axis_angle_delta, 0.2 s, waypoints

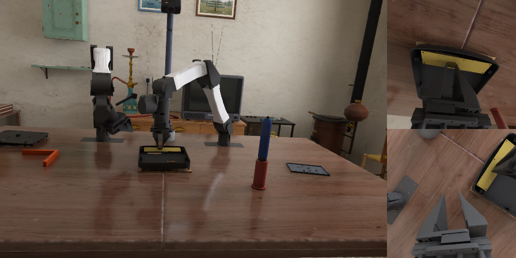R 222 -155 103, -37 39 -84, 69 72 3, 31. L 274 -21 50, 5 1 -100, -7 100 1, 17. Camera 1360 -9 386, -97 11 -23, 10 99 7

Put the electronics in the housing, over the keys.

right rotation: -0.29 -0.78 -0.55 0.1
left position: 0.1 -0.1 0.1; rotation: -0.95 0.23 0.21 0.2; gripper: 1.6
